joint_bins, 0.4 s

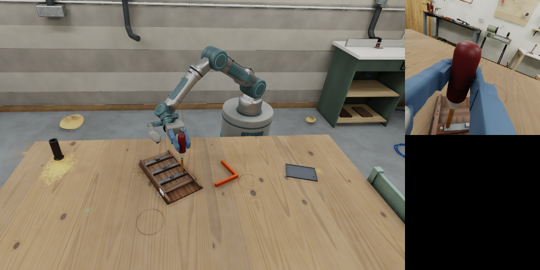R joints 60 49 82 94 72 49, 594 -496 958, 96 24 -15, 24 -97 -1, 32. Torso joints 55. Base. Camera 1516 -536 1654, -82 13 -56, 13 99 3

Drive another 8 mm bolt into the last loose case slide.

128 129 128 128 128 127 66 128 128 128 128
